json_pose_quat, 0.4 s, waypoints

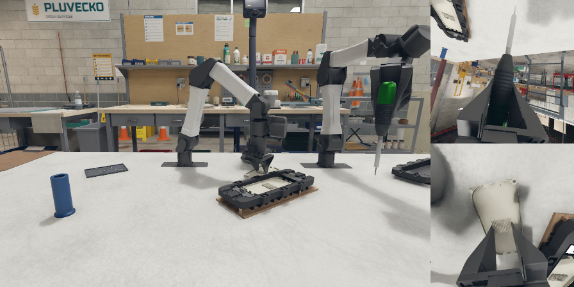R 161 14 14, -1 -1 -100, 60 80 -1, 35. L 405 275 255, 61 -56 -56, 68 73 1, 35. Camera 1019 -143 312, -97 -3 -22, -3 100 0
{"right": {"position": [0.161, 0.014, 0.014], "rotation": [0.001, -0.317, -0.948, 0.006], "gripper": 0.035}, "left": {"position": [0.405, 0.275, 0.255], "rotation": [0.436, 0.324, 0.823, -0.167], "gripper": 0.035}}

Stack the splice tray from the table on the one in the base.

{"right": {"position": [0.171, 0.003, 0.064], "rotation": [-0.006, -0.301, -0.953, 0.018], "gripper": 0.033}, "left": {"rotation": [0.436, 0.325, 0.823, -0.167], "gripper": 0.025}}
